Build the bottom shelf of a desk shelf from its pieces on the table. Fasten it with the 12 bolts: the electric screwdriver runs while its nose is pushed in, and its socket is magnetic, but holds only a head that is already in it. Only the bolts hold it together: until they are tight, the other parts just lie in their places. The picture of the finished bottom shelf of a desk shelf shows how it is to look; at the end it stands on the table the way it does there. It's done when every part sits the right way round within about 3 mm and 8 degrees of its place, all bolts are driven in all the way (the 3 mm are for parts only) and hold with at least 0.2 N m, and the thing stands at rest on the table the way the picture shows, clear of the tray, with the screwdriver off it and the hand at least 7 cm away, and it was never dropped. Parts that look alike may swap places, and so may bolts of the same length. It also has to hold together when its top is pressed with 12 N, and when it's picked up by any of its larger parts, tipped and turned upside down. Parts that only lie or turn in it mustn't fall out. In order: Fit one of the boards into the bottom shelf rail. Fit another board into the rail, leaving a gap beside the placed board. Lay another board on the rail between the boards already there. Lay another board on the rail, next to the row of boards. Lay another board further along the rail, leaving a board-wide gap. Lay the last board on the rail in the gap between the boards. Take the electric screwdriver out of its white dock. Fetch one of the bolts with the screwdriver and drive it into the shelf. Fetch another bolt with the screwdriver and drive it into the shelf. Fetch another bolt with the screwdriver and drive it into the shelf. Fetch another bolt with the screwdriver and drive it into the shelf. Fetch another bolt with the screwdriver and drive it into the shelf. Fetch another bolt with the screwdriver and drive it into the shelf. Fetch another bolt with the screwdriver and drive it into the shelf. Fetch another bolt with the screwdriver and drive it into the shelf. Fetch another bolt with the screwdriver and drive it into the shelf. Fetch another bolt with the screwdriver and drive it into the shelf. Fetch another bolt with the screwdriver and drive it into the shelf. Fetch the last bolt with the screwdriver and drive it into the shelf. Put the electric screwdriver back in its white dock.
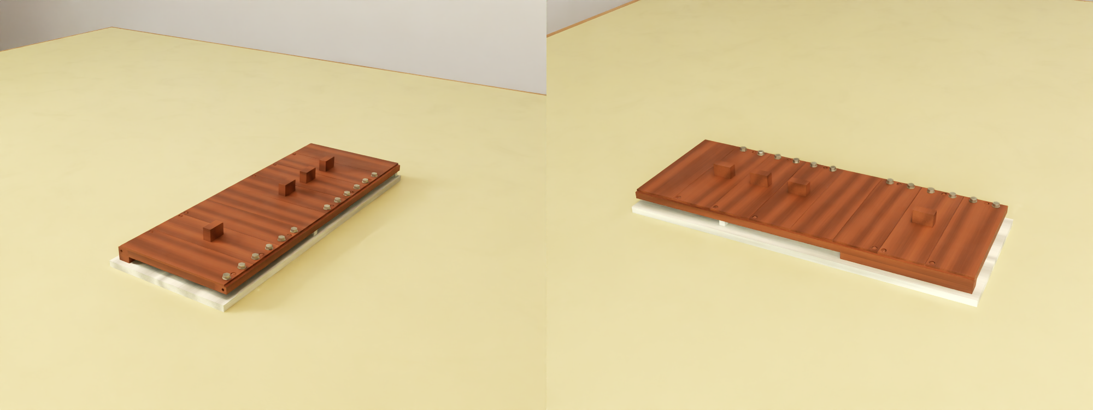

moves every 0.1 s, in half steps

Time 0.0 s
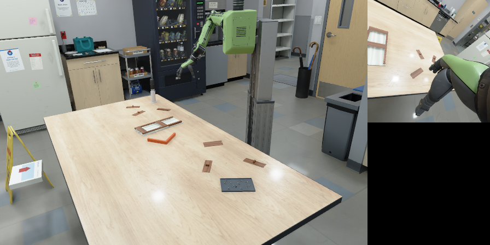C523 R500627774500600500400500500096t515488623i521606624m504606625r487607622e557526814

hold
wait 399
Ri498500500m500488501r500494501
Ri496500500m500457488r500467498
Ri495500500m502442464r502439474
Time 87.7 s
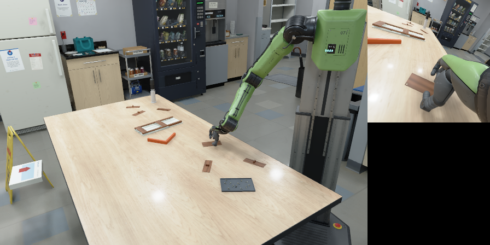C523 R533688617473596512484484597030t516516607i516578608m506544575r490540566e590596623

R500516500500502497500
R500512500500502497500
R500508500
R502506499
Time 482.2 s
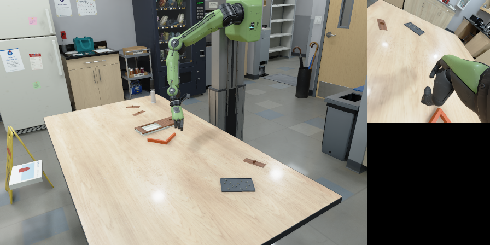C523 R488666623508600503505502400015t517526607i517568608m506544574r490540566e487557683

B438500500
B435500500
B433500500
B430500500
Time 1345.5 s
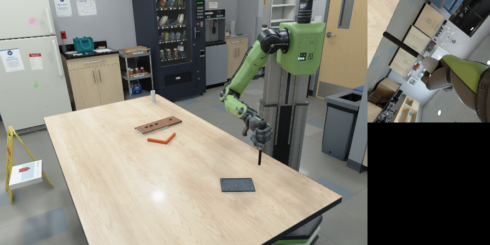C523 R563621489448503415585503448000t535564603i520538568m505536568r491533562e559617613

R544496494494502499500m501509490 B500500557
R542496492496504498500 B500500566
R538498493496504498500 B500500572
R537500492499504498500r499511491 B500500577
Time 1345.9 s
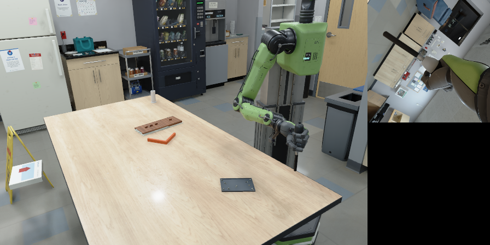C523 R597621476461499408592500461000t535564602i520538568m506536568r491533562e576624598

R531500494500504500500m500509490 B500500579
R522500496503504500500 B500500581
R510500500503502500500r498511491 B500500578
R498498504 B500500574
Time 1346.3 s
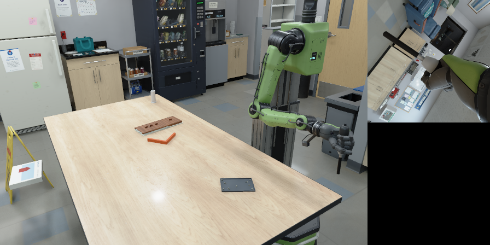C523 R643621468482499402598500482000t535564602i520538568m506536568r491533562e593627583

R484496505499498498500m499509490 B500500568
R472496504502496499500 B500500561
R463498501503494500500 B500500551
R459496496503494500500 B500500540
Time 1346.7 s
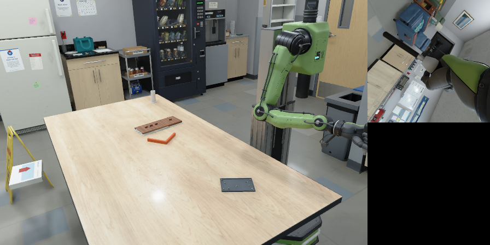C523 R667621470503499400600500503000t535564602i520538568m505536568r490533562e594624573

R457496490504494502500 B500500528
R459498486505494504500 B500500515
R461502482506496505500
R467502480506498505500
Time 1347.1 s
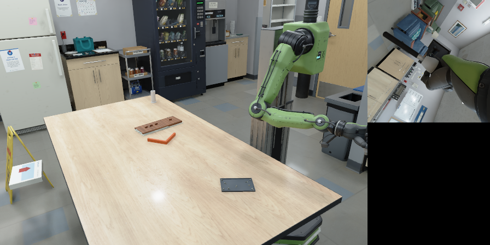C523 R668621468512502401599502512000t535564602i520538568m505536568r490533562e585618564

R476502486505500504500r499511492
R488500494
R496500498
R500498500501500502500m500509490
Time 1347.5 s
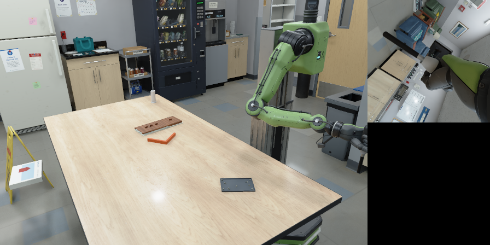C523 R664622466512504401599503512000t535564602i520538568m505536568r490533562e582615561

hold
Rr500511491
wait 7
Rm501509490r499511491
R494508502507502499500
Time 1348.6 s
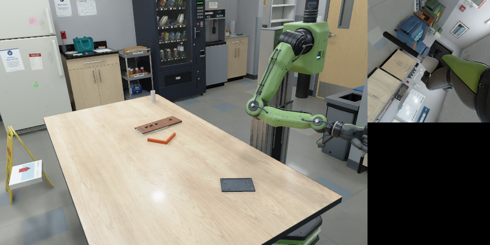C523 R664621466512504401599503512000t535564602i520538568m506536568r491533562e582615561

R486518505516504498500
R477530510525508496500r498511492
R471538512532510495500
R465542514534512494500m500509490
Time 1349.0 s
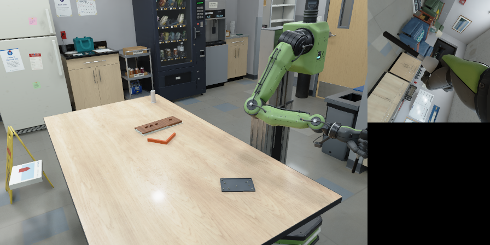C523 R660628467507519402600499507000t535564602i520538568m506536568r490533562e579614562

R461540515534514494500
R459540516534516494500m499509490
R461540518534518494500
R461538518534520494500
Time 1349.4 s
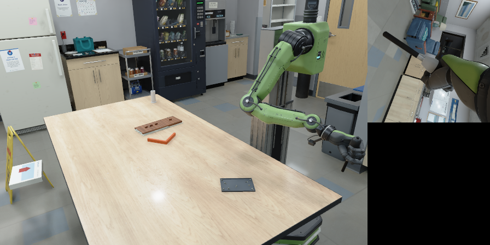C523 R653637470499539408600495497000t535564602i520538568m505536568r490533562e574610562

R459534519532520493500
R459532522531522494500
R457532523529522495500
R457530523528524494500r499510491
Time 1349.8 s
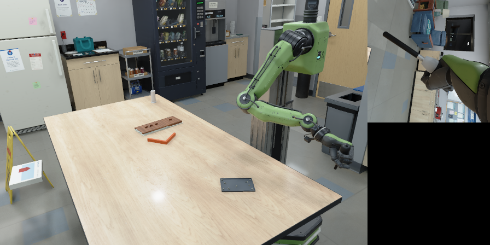C523 R643646474487560421597493478000t535564602i520538568m505536568r490533562e570607563

R456530524528526494500
R456528524526528495500
R456526524524528494500r500511491
R456524524524528494500
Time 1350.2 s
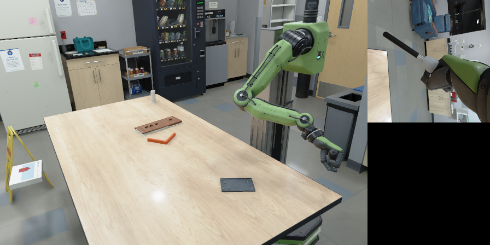C523 R633653479476574437591494458000t535564602i520538568m505536568r491533562e566603563

R453524524522530496500
R453522524521532494500
R452520527519532495500
R454520528518532496500
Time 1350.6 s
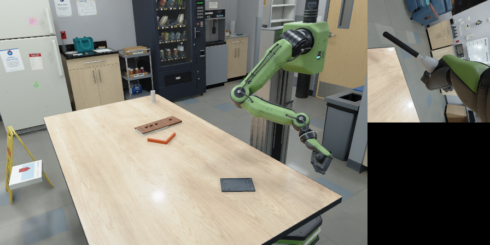C523 R623658485467583455579498438000t535564602i520538568m505536568r491533562e562599563

R454520526516534495500m501510490
R454518526515534496500
R454516526513534497500
R454514526512536496500r499511492
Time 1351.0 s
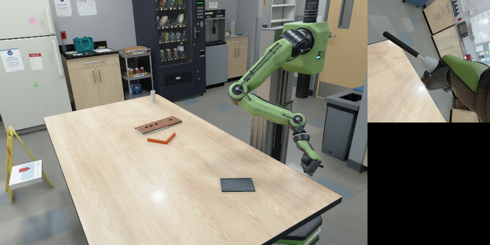C523 R613663490461588473561503421000t535564602i520538568m506537568r491533562e559596563

R454516526510536497500
R454516526509536498500m500509490
R452516527509536498500
R452514527506536498500
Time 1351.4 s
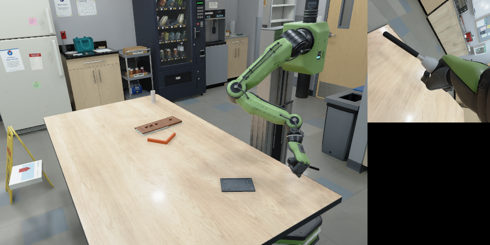C523 R603666496458590489538506408000t535564602i520538568m506537568r491533562e557593564

R452512527504536499500m499509490
R451512528503538500500r498510491
R451512528503538500500
R452512530501536502500
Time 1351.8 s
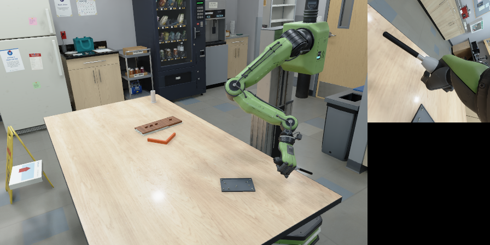C523 R592669502457590502512508401000t535564602i520538568m505536568r490533562e555591565

R452510530500536503500
R451512531500538503500
R449512532498536504500
R447512533498536504500r499511492
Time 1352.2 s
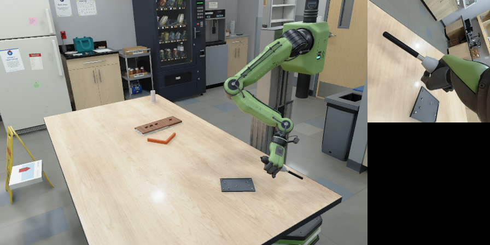C523 R583672508457589512488507401000t535564602i520538568m505536568r490533562e554590567

R449510535495536504500
R447510536494536505500
R445510537495536506500
R447510539493536508500m500509490
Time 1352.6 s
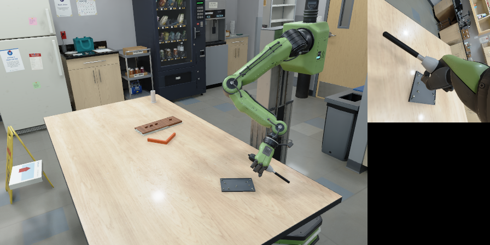C523 R570675517457588520460502408000t535564602i520538568m505537568r490533562e553589570

R446510542493536508500r500511491
R447510546495534509500
R445512550493534511500
R445512553493534511500
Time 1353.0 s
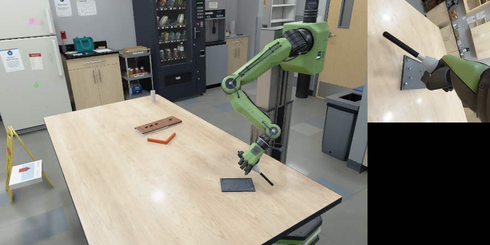C523 R558677526457587527438494422000t535564602i520538568m505537568r491533562e552590574

R446512557494534512500m501510490
R454508551493528511500
R465506540495522509500
R480502523496514505500
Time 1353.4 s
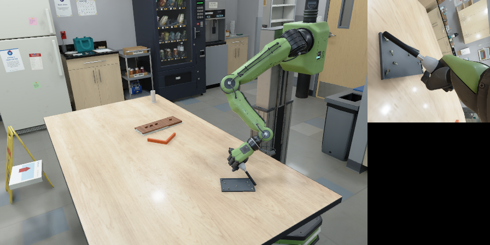C523 R548679537457584532424485437000t535564602i520538568m506537568r491533562e552591579

R495500509
Rr498511492
Rm500509490
hold
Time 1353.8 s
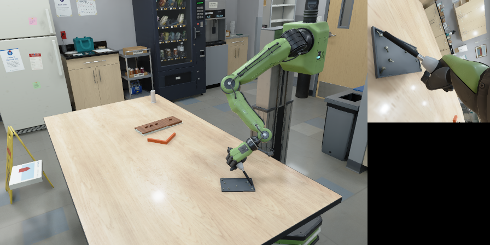C523 R547680538457584532423484439000t535564602i520538568m506537568r490533562e552591579

Rm499509490
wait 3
R500498500499500498500
hold
Rr500510491
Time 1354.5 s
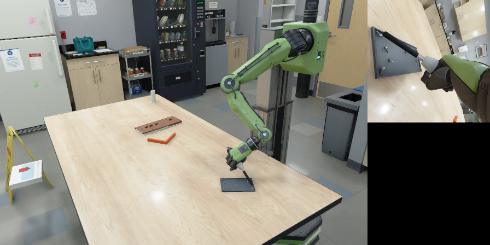C523 R547679538457584532423484438000t535564602i520538568m505537568r490533562e552591579

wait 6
Rm501510491
hold
hold
Rm500509490
Rr499511491
hold
hold
hold
Rr498511492
hold
Rm499509490
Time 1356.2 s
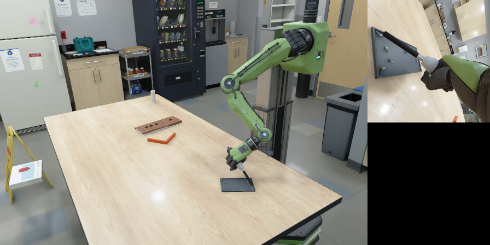C523 R547679538457584532423484438000t535564602i520538568m505537568r490533562e552591579

hold
hold
hold
hold
Rm500509490
Rr500510491
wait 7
Rm501509490
hold
hold
Rm500509490
hold
Rr499511492
hold
hold
hold
hold
hold
Rm499509490r498510491
hold
hold
hold
hold
Rm500509490
hold
Rr500511492
hold
hold
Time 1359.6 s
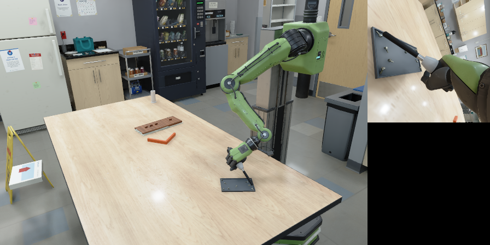C523 R547679538457584532423484438000t535564602i520538568m506537568r491533562e552591579

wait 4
Rm501509490
hold
hold
Rr499510491
R501500502
R499504506500502500500
R498506507502502499500m500509490
R498506507
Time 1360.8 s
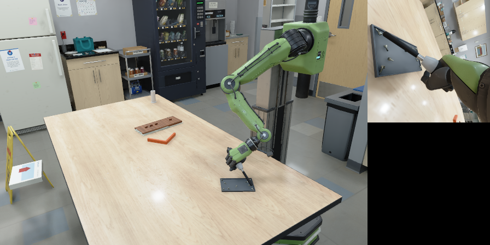C523 R547680539457584533422484439000t535564602i520538568m506537568r491533562e552591579

R496506508
R495508509m499509490
R496508505502502499500
R501506502
